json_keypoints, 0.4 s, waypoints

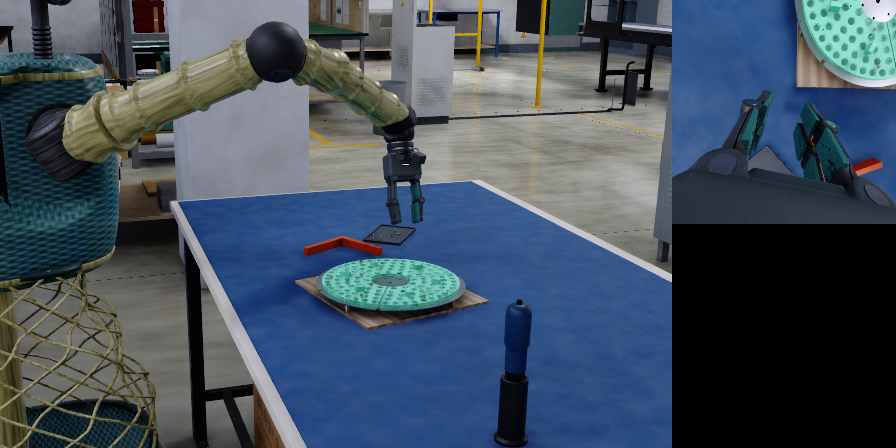R 820 -341 95, -4 -36 -93, -99 10 0, 39. Base. Camera -30 -2162 646, 33 90 -27, 94 -35 0
{"arm": {"points": [824.8, -298.7, 207.1, 849.3, -344.5, 94.9, 790.3, -338.4, 95.2]}, "base": [0.0, 0.0, 0.000]}

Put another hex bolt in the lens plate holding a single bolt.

{"arm": {"points": [827.0, -237.4, 206.4, 875.9, -270.0, 97.1, 817.8, -295.3, 97.0]}, "base": [0.0, 0.1, 0.000]}
